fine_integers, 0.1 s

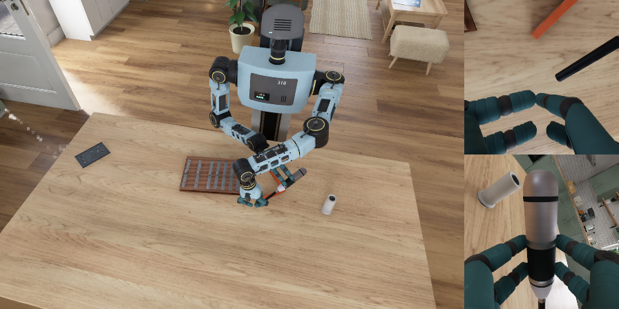R 425 134 142, 64 73 -24, 48 -14 86, 26, tips 18 -21 131, 19 21 130, -19 21 130, -19 -21 130. L 533 19 93, 1 26 -97, 5 96 26, 0, tips 1 0 132, 19 -13 105, -19 -13 106, -19 13 106. Base. Camera 1158 69 1166, -62 -15 -77, -22 97 -1
42534,13449,14222,13209,19588,18363,2567,1827,-2107,13075,1857,2080,13006,-1857,2074,13025,-1857,-2102,13028,53307,1883,9325,774,31086,4103,0,138,0,13215,1857,-1282,10531,-1857,-1257,10578,-1857,1267,10585,0,0,0

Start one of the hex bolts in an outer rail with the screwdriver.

42511,13321,14299,13206,19575,18397,1108,1834,-65,12331,1757,-1004,11417,-1957,-1107,11337,-1857,998,11448,53287,1773,9340,774,31078,4142,0,132,-7,13211,1857,-1288,10523,-1857,-1272,10581,-1857,1287,10586,-571,-2443,-1
